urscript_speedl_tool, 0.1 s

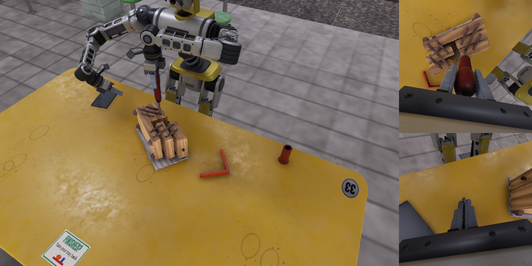R -416 906 1132, 63 75 21, 65 -37 -67, 2. L -181 691 935, -2 100 -1, 14 1 99, 34. Base. Camera 1008, 0 73 68, 100 0 0

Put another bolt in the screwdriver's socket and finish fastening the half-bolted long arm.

speedl(in_tool([0.067, 0.120, 0.039, -0.37, 0.76, 0.63]), a=5) # right
rq_move(254) # right
speedl(in_tool([0.000, 0.000, 0.000, 0.00, 0.00, 0.00]), a=5) # left
rq_move(254) # left
set_base([0.000, 0.000, 0.00])
